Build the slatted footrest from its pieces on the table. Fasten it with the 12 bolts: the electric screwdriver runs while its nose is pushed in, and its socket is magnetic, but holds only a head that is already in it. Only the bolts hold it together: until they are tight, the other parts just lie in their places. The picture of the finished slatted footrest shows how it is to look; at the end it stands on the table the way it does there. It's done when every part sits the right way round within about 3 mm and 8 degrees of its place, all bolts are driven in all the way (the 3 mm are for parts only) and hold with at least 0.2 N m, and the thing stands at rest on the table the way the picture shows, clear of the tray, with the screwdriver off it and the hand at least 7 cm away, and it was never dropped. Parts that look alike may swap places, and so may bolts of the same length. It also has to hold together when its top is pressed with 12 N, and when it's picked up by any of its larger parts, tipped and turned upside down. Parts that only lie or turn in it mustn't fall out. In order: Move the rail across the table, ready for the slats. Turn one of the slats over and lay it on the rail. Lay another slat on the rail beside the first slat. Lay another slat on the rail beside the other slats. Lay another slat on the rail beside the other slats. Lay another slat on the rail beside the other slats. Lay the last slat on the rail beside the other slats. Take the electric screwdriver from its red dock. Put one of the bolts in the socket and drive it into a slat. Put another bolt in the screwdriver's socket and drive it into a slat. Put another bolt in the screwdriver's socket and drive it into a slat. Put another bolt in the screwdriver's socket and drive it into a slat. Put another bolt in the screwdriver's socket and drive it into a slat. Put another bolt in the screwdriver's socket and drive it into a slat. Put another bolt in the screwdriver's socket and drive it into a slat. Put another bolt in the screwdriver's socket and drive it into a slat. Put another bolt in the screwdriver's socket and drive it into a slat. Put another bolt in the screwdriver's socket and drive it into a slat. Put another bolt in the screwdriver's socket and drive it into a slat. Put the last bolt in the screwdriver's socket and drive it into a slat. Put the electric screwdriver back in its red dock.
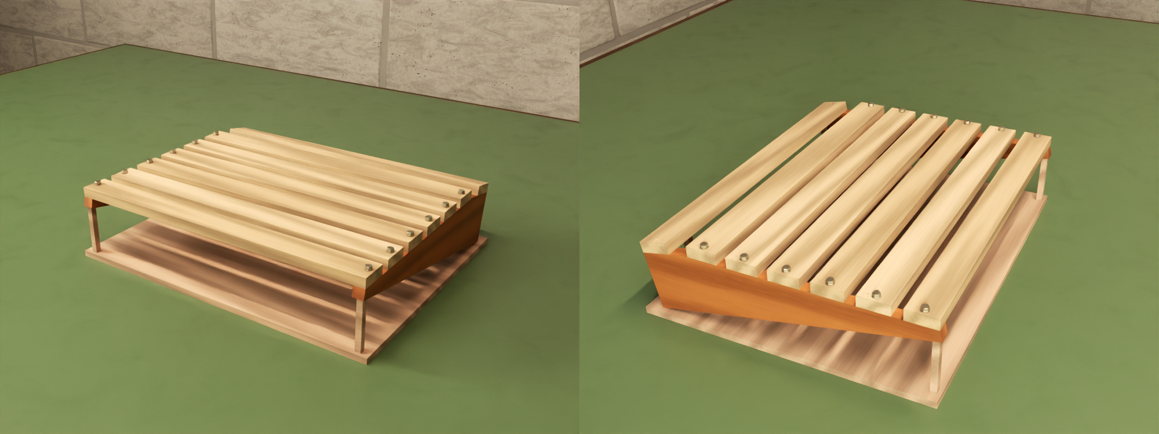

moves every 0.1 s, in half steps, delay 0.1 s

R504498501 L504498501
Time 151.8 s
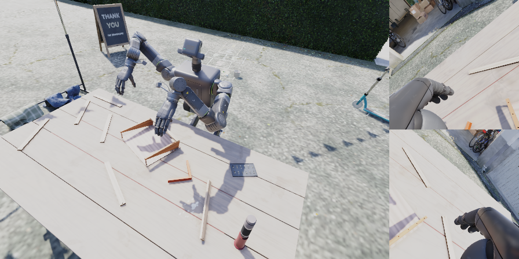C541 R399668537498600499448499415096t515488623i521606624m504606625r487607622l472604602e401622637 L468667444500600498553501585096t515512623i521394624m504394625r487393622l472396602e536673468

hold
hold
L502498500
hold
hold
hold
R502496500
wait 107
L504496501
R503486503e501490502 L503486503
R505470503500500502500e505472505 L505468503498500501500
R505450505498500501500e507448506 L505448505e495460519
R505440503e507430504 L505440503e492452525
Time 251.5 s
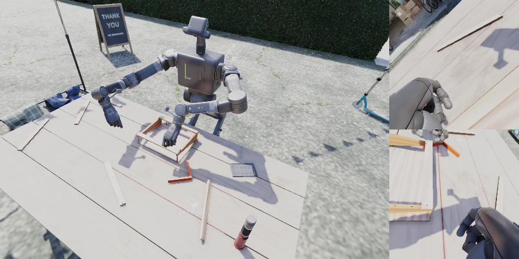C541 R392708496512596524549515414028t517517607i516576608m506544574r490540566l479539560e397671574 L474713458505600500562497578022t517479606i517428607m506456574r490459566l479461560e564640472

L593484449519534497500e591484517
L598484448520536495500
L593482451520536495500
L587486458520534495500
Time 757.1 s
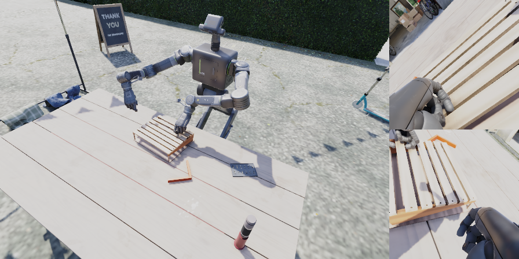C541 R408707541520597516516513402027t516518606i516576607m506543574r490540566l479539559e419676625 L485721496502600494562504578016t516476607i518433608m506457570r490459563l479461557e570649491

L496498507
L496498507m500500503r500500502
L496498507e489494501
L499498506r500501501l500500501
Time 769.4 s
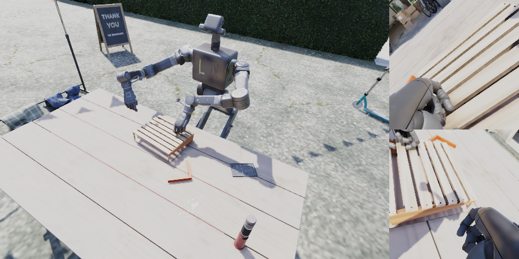C541 R408707541520597516516513402027t516518606i516576607m506543574r490540566l479539559e419676625 L484721498500600498562502579015t517474606i517432608m506457574r490460566l479461560e570648491

L496498507
L494498507
L497496505
hold
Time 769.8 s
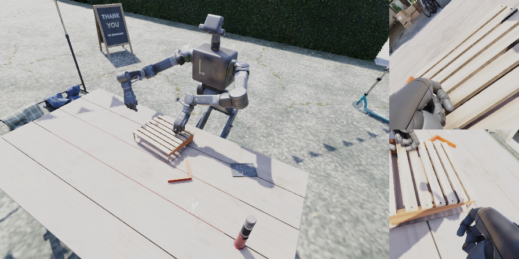C541 R408707541521597516516513402027t516518606i516576607m506543574r490540566l479539559e419676625 L483721499500600498562502579015t517474606i517432608m506457574r490460566l479461560e568647491

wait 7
Lt500504500i500496500
hold
hold
hold
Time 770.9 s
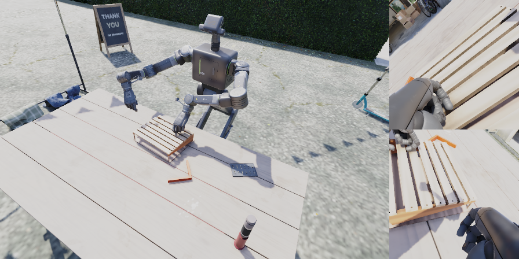C541 R408707541520597516516513402027t516518606i516576607m506543574r490540566l479539559e419676625 L483721499500600498562502579019t517477606i517429608m506457574r490460566l479461560e568647491

hold
L502494500
L502488500
L504476499
L514468495502502500500
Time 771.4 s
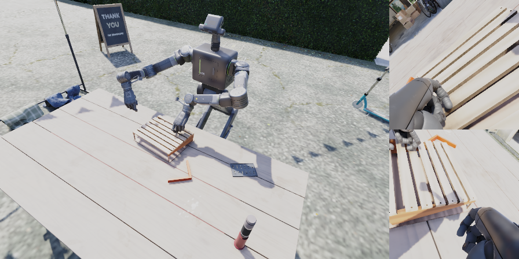C541 R408707541521597516516513402027t516518606i516576607m506543574r490540566l479539559e419676625 L483719499500600498561502579021t517478606i517428608m506457574r490460566l479461560e568646491

L531462485506504500500
L550464473510508500500
L567470461514510501500e595474493
L583478451516512502500
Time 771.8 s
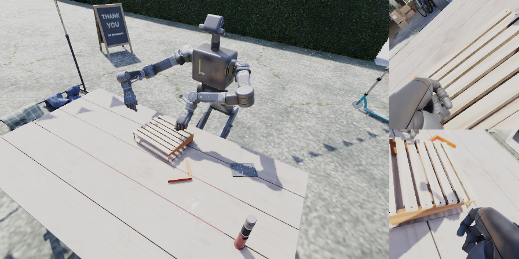C541 R408707541521597516516513402027t516518606i516576607m506543574r490540566l479539559e419676625 L491713494500600504565497576021t517478606i517428608m506457574r490460566l479461560e581642490

L592482445518514500500
L597484444520514501500
L595484443520514501500e608488523
L590486444520514503500
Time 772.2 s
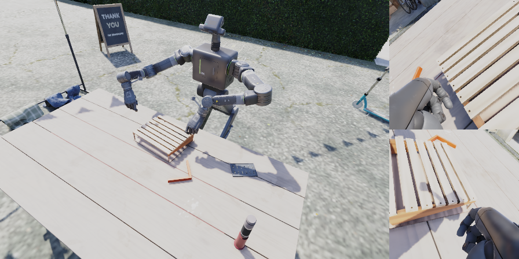C541 R408707541521597516516513402027t516518606i516576607m506543574r490540566l479539559e419676625 L509710484500599517572488568021t517478606i517428608m506457574r490460566l479461560e605639492

L581488450516514502500
L566492459514512501500
L547492470510508500500
L529494483506504500500
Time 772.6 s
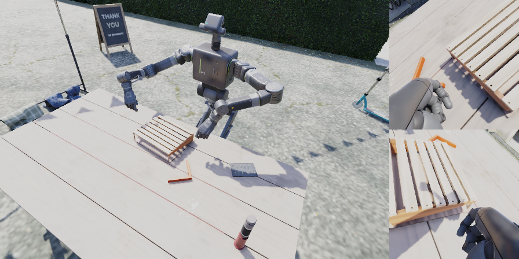C541 R409707541520597516516513402027t516518606i516576607m506543574r490540566l479539559e419676625 L522708476500597526577483562021t517478606i517428608m506457574r490460566l479461560e615639496

L514496495
hold
hold
hold
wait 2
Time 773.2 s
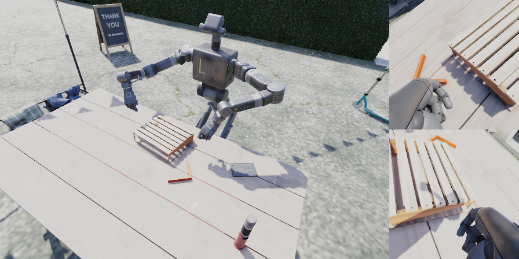C541 R408707541520597516516513402027t516518606i516576607m506543574r490540566l479539559e419676625 L524708475501596528577482561021t517478606i517428608m506457574r490460566l479461560e618639497

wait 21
Lt500501502i499498503
Lt501507511i498490512
Lt501519517i497478517
Lt499529515i499472512
Lt500526507i501481505
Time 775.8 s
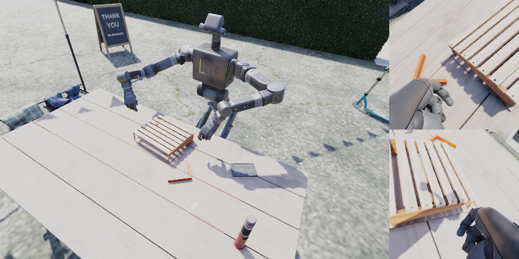C541 R408707541520597516516513402027t516518606i516576607m506543574r490540566l479539559e419676625 L524708475501596528577482561050t518496623i514405625m506457574r490460566l479461560e618639497

Lt498515501i501490499
Lt498506498
hold
Li500499500
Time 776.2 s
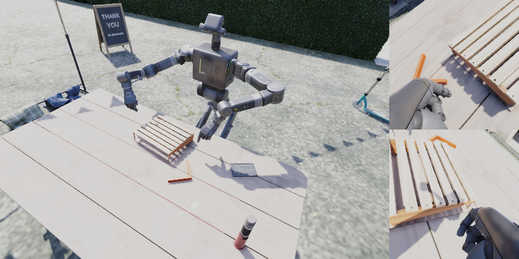C541 R408707541520597516516513402027t516518606i516576607m506543574r490540566l479539559e419676625 L524708475501596528577482561070t515511623i515395624m506457574r490460566l479461560e618639497

Lt500501500
Lt500498501i500501500
L495498505t500489502i500505502
L485500511498498500500t500490501i500505501
L468500521494496499500i500504500
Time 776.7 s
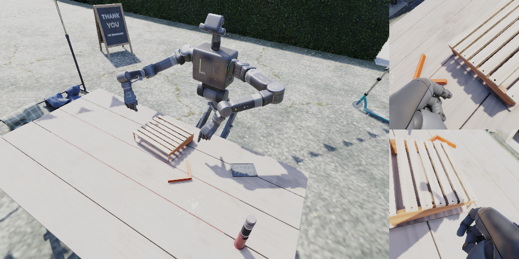C541 R409707541520597516516513402027t516518606i516576607m506543574r490540566l479539559e419676625 L523708475501596528577482561063t515506624i515399625m506457574r490460566l479461560e617639497

L451500531492494500500t500496500i500504500e459490483
L434500543488494499500t500494500i500504500
L424500549486492499500t500493500i500505500
L418498556486490499500i500504500
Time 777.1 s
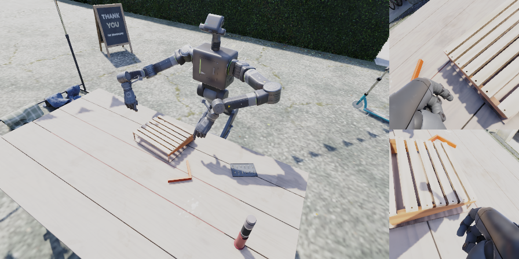C541 R409707541520597516516513402027t516518606i516576607m506543574r490540566l479539559e419676625 L513708481501598522575485565053t515499624i515405626m506457574r490460566l479461560e606638493

L416498555485488500500t500494500i500504500
L414500557485488500500t500494500i500504500e397498484
L414502557485490500500i500504500
L414502557485490500500t500495500i500504500
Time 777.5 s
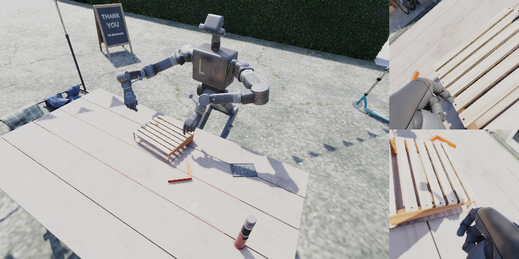C541 R408707541520597516516513402027t516518606i516576607m506543574r490540566l479539559e419676625 L496709491500599512569491571043t515491624i515411626m506457574r490460566l479461560e586638490

L414502557485490500500t500496500i500504500e381506507
L418502554486490499500t500496500i500504500
L428502548488490499500t500497500i500505500
L441510539490492500500t500497500i500505500
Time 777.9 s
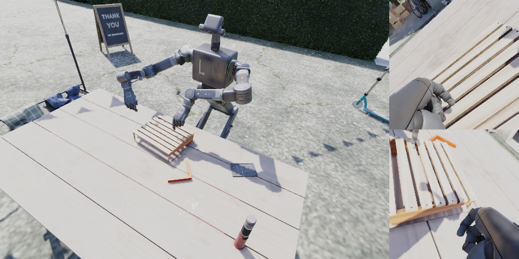C541 R408707541520597516516513402027t516518606i516576607m506543574r490540566l479539559e419676625 L479709502500600503564498576036t515487624i515415626m506457574r490460566l479461560e564639492

L460520527492494500500t500497500i500505500
L478526515t500497500i500505500
L492526508t500497500i500505500e480512507
L500522502t500497500i500505500
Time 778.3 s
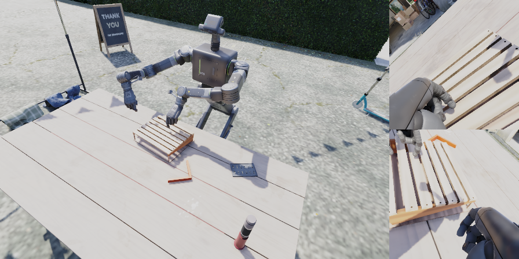C541 R408707541520597516516513402027t516518606i516576607m506543574r490540566l479539559e419676625 L471713506500600498562501579029t515483624i515422626m506457574r490460566l479461560e555643495

L502514500t500497500i500505500
L502508500t500496500i500505500
Li500505500
Lt500496500i500505500
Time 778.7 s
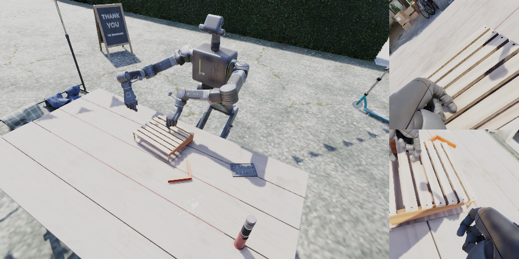C541 R408707541520597516516513402027t516518606i516576607m506543574r490540566l479539559e419676625 L471716507500600498562501579024t515480624i515427626m506457574r490460566l479461560e554644495

Lt500496500i500505500
Lt500496500i500506500
Lt500496500i500506500
Lt500496500i500506500
